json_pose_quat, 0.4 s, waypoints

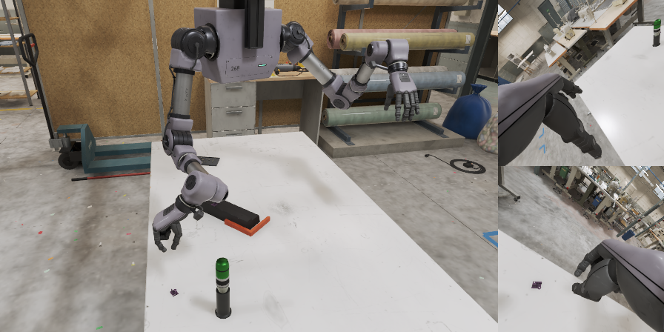R 368 -481 134, 0 0 -100, -39 -92 0, 4, tips 15 33 124, 22 60 125, 5 43 74, -11 40 66, -27 38 59. L 501 330 460, 0 0 -100, -87 50 0, 96, tips 15 12 123, 26 -105 124, 5 -106 125, -16 -106 122, -40 -102 103. Base. Camera 1187 -753 831, -74 51 -45, 56 83 2
{"right": {"position": [0.368, -0.481, 0.134], "rotation": [0.001, 0.980, -0.198, 0.001], "gripper": 0.004, "thumb": [0.015, 0.033, 0.124], "index": [0.022, 0.060, 0.125], "middle": [0.005, 0.043, 0.074], "ring": [-0.011, 0.040, 0.066], "little": [-0.027, 0.038, 0.059]}, "left": {"position": [0.501, 0.330, 0.460], "rotation": [0.001, -0.501, 0.866, 0.001], "gripper": 0.096, "thumb": [0.015, 0.012, 0.123], "index": [0.026, -0.105, 0.124], "middle": [0.005, -0.106, 0.125], "ring": [-0.016, -0.106, 0.122], "little": [-0.040, -0.102, 0.103]}, "base": [0.000, 0.000, 0.000]}

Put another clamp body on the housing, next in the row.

{"right": {"position": [0.366, -0.480, 0.133], "rotation": [0.000, 0.980, -0.198, 0.001], "middle": [0.005, 0.044, 0.074]}, "left": {"position": [0.500, 0.331, 0.460], "rotation": [0.001, -0.501, 0.866, 0.002]}, "base": [0.027, -0.029, 0.030]}
